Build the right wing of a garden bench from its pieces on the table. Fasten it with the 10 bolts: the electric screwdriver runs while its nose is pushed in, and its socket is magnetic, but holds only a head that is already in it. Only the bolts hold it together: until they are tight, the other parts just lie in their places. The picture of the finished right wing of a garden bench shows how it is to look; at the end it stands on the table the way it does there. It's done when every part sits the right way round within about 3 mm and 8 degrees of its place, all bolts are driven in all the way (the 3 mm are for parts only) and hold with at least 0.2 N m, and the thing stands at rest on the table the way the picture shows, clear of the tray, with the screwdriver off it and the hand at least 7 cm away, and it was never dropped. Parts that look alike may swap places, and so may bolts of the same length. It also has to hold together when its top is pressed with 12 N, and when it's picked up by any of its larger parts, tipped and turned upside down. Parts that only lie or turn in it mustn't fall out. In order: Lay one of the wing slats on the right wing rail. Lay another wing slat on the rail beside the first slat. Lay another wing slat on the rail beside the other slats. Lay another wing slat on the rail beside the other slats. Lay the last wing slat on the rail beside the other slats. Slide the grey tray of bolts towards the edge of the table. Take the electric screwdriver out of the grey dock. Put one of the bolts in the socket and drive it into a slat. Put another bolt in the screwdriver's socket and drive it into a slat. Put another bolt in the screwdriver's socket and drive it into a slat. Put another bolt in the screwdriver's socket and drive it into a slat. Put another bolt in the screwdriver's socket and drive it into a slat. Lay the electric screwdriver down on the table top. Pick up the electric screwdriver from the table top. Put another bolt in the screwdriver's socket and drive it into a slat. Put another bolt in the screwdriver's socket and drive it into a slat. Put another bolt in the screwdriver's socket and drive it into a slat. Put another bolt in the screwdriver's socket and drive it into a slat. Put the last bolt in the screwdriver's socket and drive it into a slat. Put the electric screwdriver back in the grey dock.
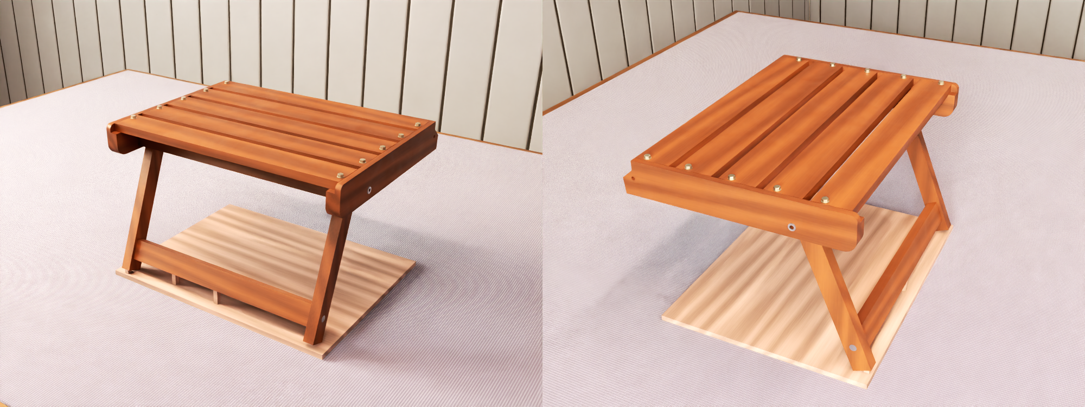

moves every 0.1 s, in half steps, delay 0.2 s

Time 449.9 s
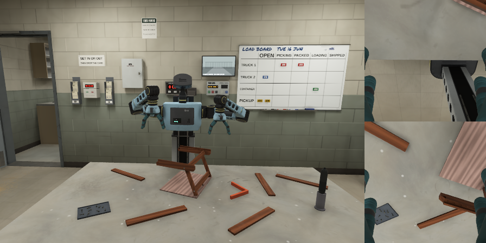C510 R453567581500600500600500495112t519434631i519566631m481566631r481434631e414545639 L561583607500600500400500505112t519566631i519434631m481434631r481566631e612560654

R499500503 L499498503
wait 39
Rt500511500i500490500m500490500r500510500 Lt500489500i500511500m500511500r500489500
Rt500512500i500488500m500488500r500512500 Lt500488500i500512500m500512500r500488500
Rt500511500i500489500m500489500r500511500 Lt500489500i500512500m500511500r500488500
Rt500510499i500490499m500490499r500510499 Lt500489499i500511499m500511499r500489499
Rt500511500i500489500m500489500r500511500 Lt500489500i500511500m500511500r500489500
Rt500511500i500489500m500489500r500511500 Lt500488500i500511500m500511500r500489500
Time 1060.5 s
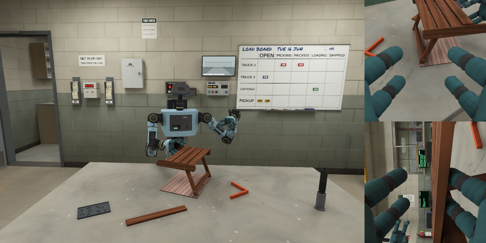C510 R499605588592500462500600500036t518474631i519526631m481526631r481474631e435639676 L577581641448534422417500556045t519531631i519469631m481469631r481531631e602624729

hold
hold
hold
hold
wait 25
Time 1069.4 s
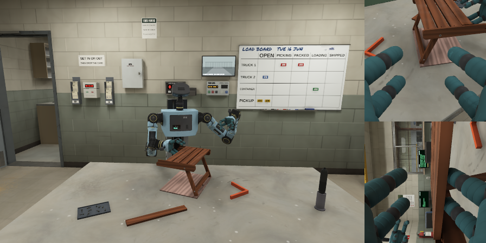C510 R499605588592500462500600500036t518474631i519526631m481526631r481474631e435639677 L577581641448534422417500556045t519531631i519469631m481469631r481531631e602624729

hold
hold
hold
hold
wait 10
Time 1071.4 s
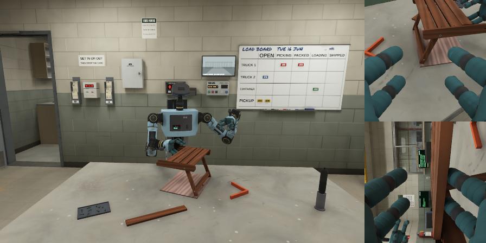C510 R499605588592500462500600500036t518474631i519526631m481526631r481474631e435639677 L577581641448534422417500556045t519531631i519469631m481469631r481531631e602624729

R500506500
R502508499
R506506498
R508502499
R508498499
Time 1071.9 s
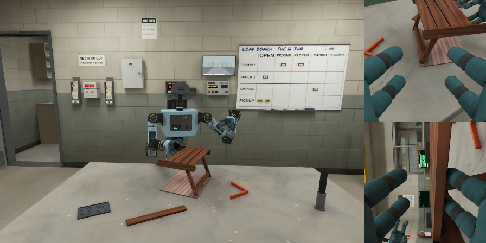C510 R499606588592500462500600500036t518474631i519526631m481526631r481474631e435639677 L577581641448534422417500556045t519531631i519469631m481469631r481531631e602624729

R504494500
R500490500
R498488501
hold
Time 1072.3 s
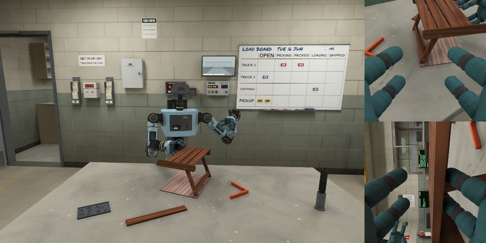C510 R500606588592500462500600500036t518474631i519526631m481526631r481474631e436639676 L577581641448534422417500556045t519531631i519469631m481469631r481531631e602624729

R497494503
R497496503
R493496505
R491498504
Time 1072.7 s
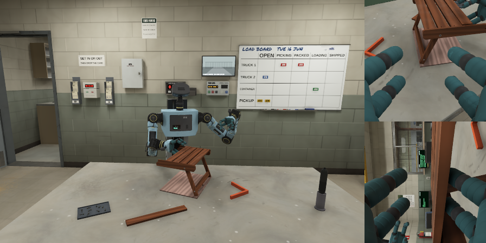C510 R500605587592500462500600500036t518474631i519526631m481526631r481474631e436639676 L577581641448534422417500556045t519531631i519469631m481469631r481531631e602624729

R491498504
R493498503
R494498502
R495500504
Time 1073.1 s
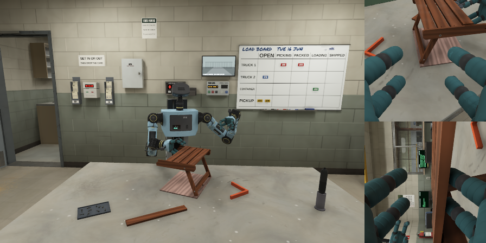C510 R499604588592500462500600500036t518474631i519526631m481526631r481474631e435639676 L577581641448534422417500556045t519531631i519469631m481469631r481531631e602624729

R497504503
R499506503
R498508501
R498508501
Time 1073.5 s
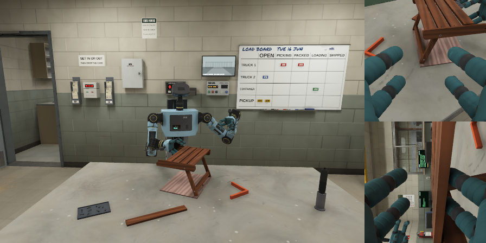C510 R499605588592500462500600500036t518474631i519526631m481526631r481474631e435639677 L577581641448534422417500556045t519531631i519469631m481469631r481531631e602624729

R498510501
R498508501
hold
hold
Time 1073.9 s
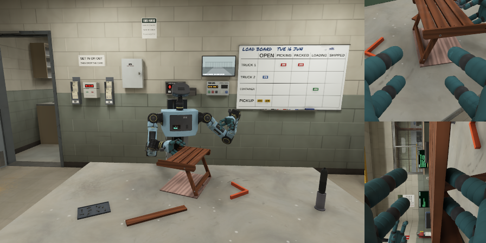C510 R499607588592500462500600500036t518474631i519526631m481526631r481474631e435640677 L577581641448534422417500556045t519531631i519469631m481469631r481531631e602624729

hold
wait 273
Le510490513
Le525470539
Le539448562
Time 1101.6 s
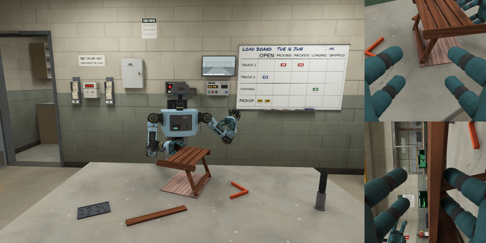C510 R499607588592500462500600500036t518474631i519526631m481526631r481474631e435640677 L577581641448534422417500556045t519531631i519469631m481469631r481531631e603623729

Le541432572
Le538426571
Le531426563
Le525428555
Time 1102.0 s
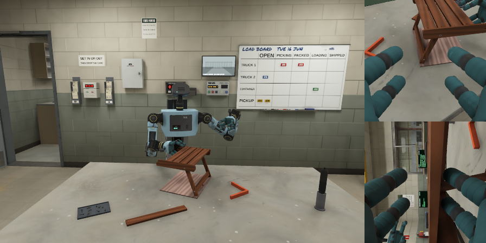C510 R499607588592500462500600500036t518474631i519526631m481526631r481474631e435640677 L577581641448534422417500556045t519531631i519469631m481469631r481531631e609613740

Le519432546
Le513448531
hold
hold
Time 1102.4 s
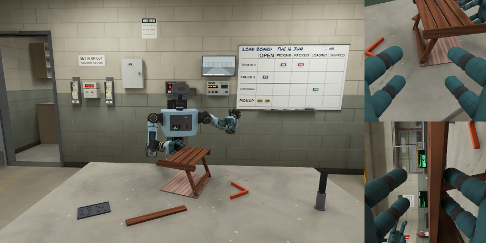C510 R499607588592500462500600500036t518474631i519526631m481526631r481474631e435640677 L577581641448534422417500556045t519531631i519469631m481469631r481531631e613602749

hold
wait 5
R495500504
R492500506
R484500509
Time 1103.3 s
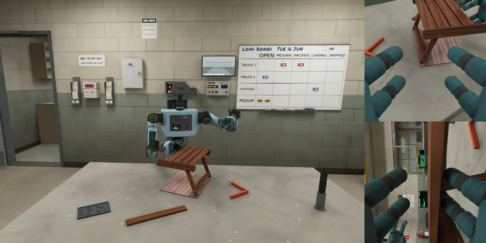C510 R499607588592500462500600500036t518474631i519526631m481526631r481474631e435640677 L577581641448534422417500556045t519531631i519469631m481469631r481531631e613601749

R478500509
R469500513
R463500515t500499500i500501500m500501500r500499500
R458494520
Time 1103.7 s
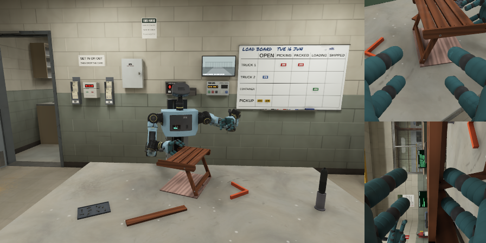C510 R496607589592500462500600500036t518474631i519526631m481526631r481474631e433640679 L577581641448534422417500556045t519531631i519469631m481469631r481531631e613601750

R453486522t500497500i500503500m500503500r500497500
R449474523499500503500r500497500
R445466525495500504500t500496500i500504500m500504500r500496500
R445456525489500509500
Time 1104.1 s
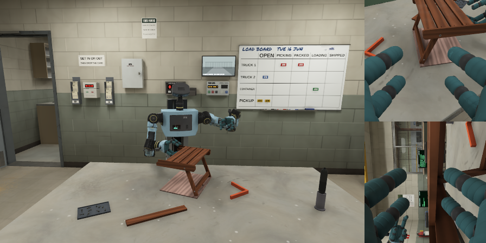C510 R489606592592500461500600500039t518472631i519528631m481528631r481473631e429641681 L577581641448534422417500556045t519531631i519469631m481469631r481531631e613601749

R447454524481500512500
R452454524473502518500
R455458523468502522500
R460460523465502525500
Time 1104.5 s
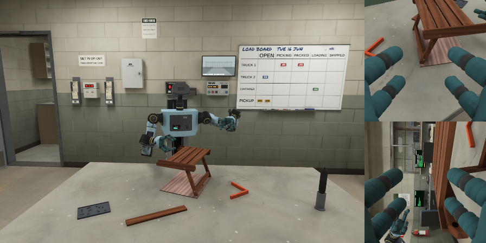C510 R480599596592503461494600493045t518469631i519531631m481530631r481470631e423640681 L577581641448534422417500556045t519531631i519469631m481469631r481531631e613601749

R459462521465502525500
R461462521464500528500
R461464521464500528500
R464464522464500528500
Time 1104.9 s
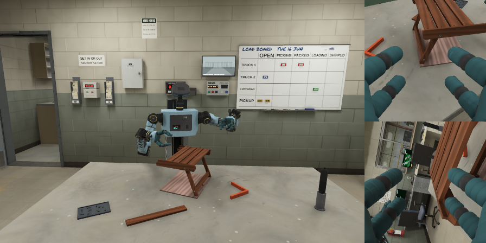C510 R473592600590508458479594473045t518469631i519531631m481531631r481469631e416638680 L577581641448534422417500556045t519531631i519469631m481469631r481531631e613601749

R461464521466500527500
R461464521466498527500
R461464521466498527500
R462464522467498529500
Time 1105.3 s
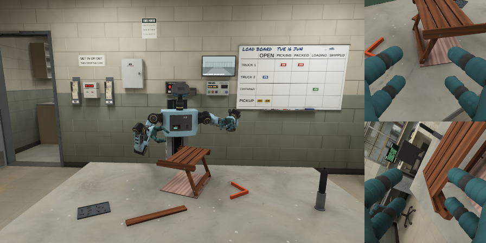C510 R467586603588514456464581455045t518469631i519531631m481531631r481469631e410635678 L577581641448534422417500556045t519531631i519469631m481469631r481531631e613601749

R462464522467498529500
R462464522467496529500
R462464522467496529500e474476485
R464464522467494529500
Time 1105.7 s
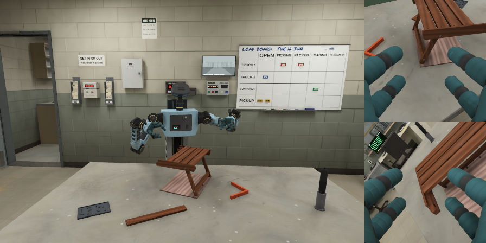C510 R460580607586520453452563439045t518469631i519531631m481531631r481469631e404631677 L577581641448534422417500556045t519531631i519469631m481469631r481531631e613601749

R464464522467494529500
R463464520467494531500
R464464522467494531500
R464464522469492530500
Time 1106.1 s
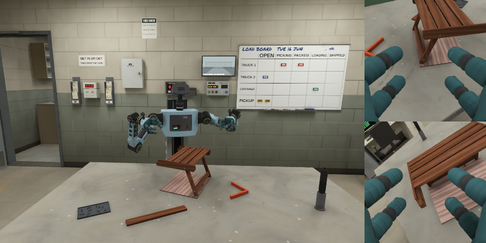C510 R454574610583525451445541427045t518469631i519531631m481531631r481469631e399626674 L577581641448534422417500556045t519531631i519469631m481469631r481531631e613601749

R464464522469492530500
R466468518473492529500
R470472517476494525500
R477480512482496518500
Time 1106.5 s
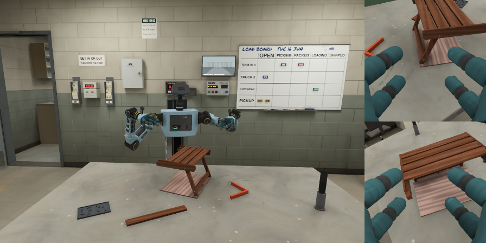C510 R448568613580531449443516420045t518469631i519531631m481531631r481469631e394620672 L577581641448534422417500556045t519531631i519469631m481469631r481531631e613601749

R482484510488496512500
hold
hold
R498498501498500501500
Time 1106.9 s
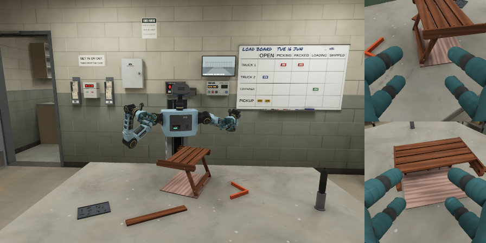C510 R444565615578534448444501417045t518469631i519531631m481531631r481469631e392617671 L577581641448534422417500556045t519531631i519469631m481469631r481531631e613601749

hold
hold
R499500503
hold
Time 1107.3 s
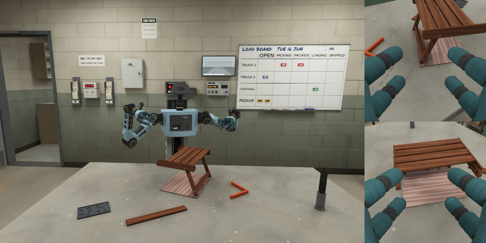C510 R444565615578534448444500417045t518469631i519531631m481531631r481469631e392617671 L577581641448534422417500556045t519531631i519469631m481469631r481531631e613601749

B500501498
B499503494
B498506487
B498509480
B498512474
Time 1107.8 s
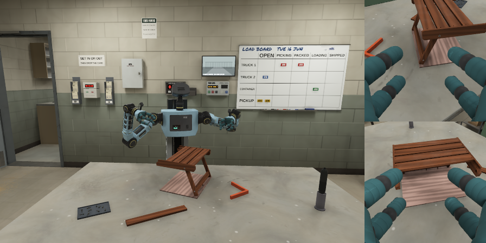C510 R442565617577534446443500418045t518469631i519531631m481531631r481469631e392617674 L576581640446534423418500557045t519531631i519469631m481469631r481531631e614601748

B497515468
B496518461
B495520455
B495523450
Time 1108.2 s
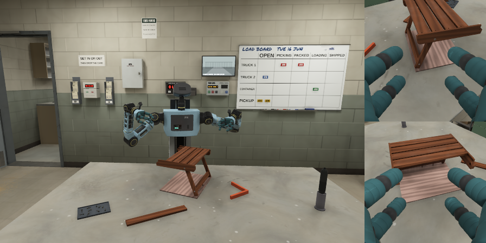C510 R437565624572534439435500424045t518469631i519531631m481531631r481469631e392617686 L573581634439534429424500565045t519531631i519469631m481469631r481531631e621601738

B495526445
B495528440
B494529436
B494531432
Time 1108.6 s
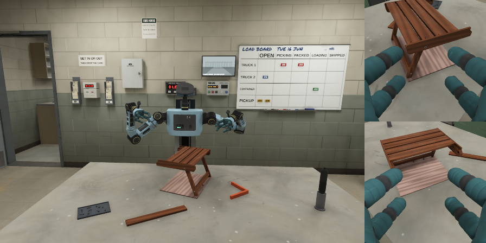C510 R430565638561534428423500436045t518469631i519531631m481531631r481469631e396617707 L565581626428534440436500577045t519531631i519469631m481469631r481531631e630601720

B494534428
B494535424
B493536421
B493537420
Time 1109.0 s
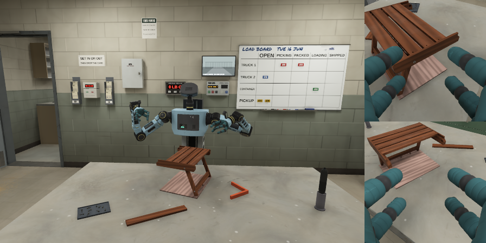C510 R424565659544534417411500454045t518469631i519531631m481531631r481469631e405617733 L553581617417534457454500589045t519531631i519469631m481469631r481531631e637601695

B493538418
B494539417
B493539416
B493539415
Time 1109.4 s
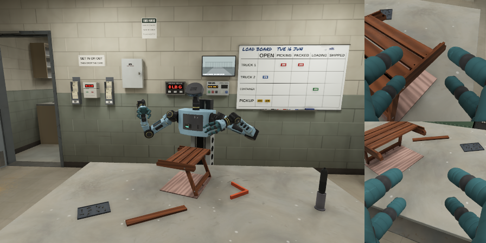C510 R423565683522534408403500477045t518469631i519531631m481531631r481469631e423617759 L538581610408534479477500597045t519531631i519469631m481469631r481531631e638601665

B493539416
B494539417
B494538418
B493537420
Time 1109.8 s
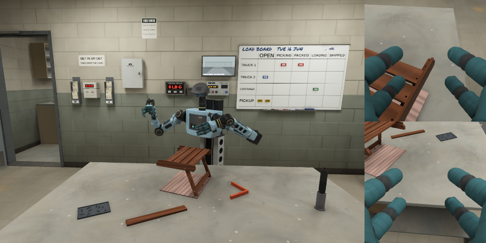C510 R428565707498534406400500503045t518469631i519531631m481531631r481469631e447617780 L520581607406534503503500600045t519531631i519469631m481469631r481531631e631601635

B493535423
B494534426
B494533429
B494531432
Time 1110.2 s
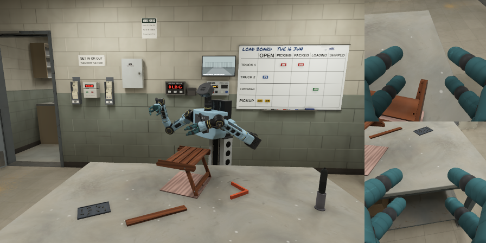C510 R438565727475534409403500526045t518469631i519531631m481531631r481469631e474617794 L504581609409534525527500596045t519531631i519469631m481469631r481531631e619601609

B495529436
B495527441
B495525447
B495522452
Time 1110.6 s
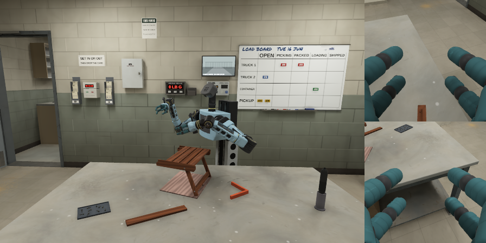C510 R449565742458534416411500545045t518469631i519531631m481531631r481469631e498617801 L491581613416534542545500589045t519531631i519469631m481469631r481531631e604601591

B496519457
B496517463
B497514470
B497511476
